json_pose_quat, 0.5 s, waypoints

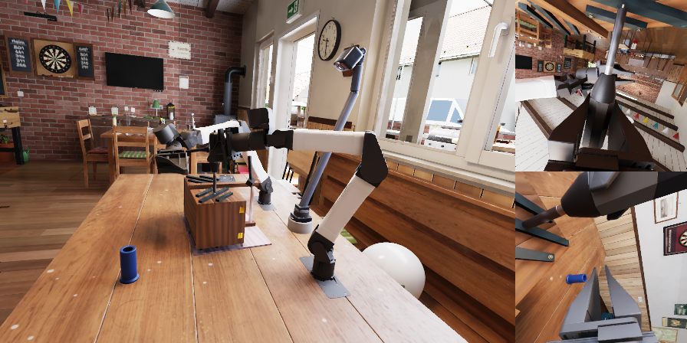R 456 65 262, 2 97 -25, 13 25 96, 14. L 368 60 301, 77 -61 -21, 62 79 -1, 34. Camera 474 923 483, -28 -93 -24, -96 27 7
{"right": {"position": [0.456, 0.065, 0.262], "rotation": [0.031, -0.057, -0.789, -0.611], "gripper": 0.014}, "left": {"position": [0.368, 0.060, 0.301], "rotation": [0.594, 0.250, 0.735, -0.212], "gripper": 0.034}}

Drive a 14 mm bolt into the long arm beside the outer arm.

{"left": {"position": [0.369, 0.060, 0.300], "gripper": 0.023}}
